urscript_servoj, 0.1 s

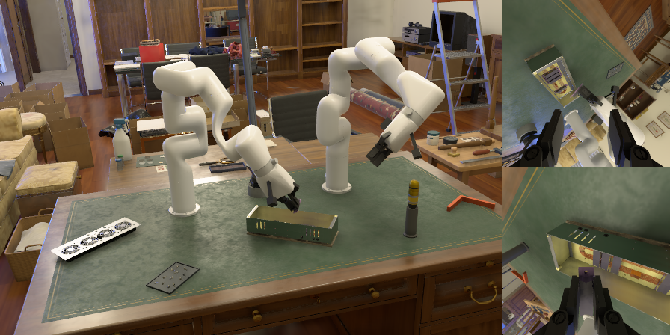R joints 10 3 27 135 52 28 25, 438 5 151, 8 54 -84, -51 -70 -50, 15. L joints -42 2 31 109 43 82 14, 534 260 315, 1 -71 -71, 59 -57 57, 50. Camera 1867 -446 856, -91 20 -36, 23 97 -5
servoj([0.1785, 0.0510, 0.4685, 2.3557, 0.9058, 0.4854, 0.4389]) # right
rq_move(213) # right
servoj([-0.7281, 0.0414, 0.5352, 1.8986, 0.7549, 1.4356, 0.2460]) # left
rq_move(113) # left

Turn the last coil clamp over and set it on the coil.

servoj([0.2661, 0.0774, 0.4711, 2.4085, 0.5028, 0.3763, 0.8722]) # right
rq_move(255) # right
servoj([-0.7178, -0.0006, 0.5157, 1.8440, 0.4856, 1.4174, 0.3907]) # left
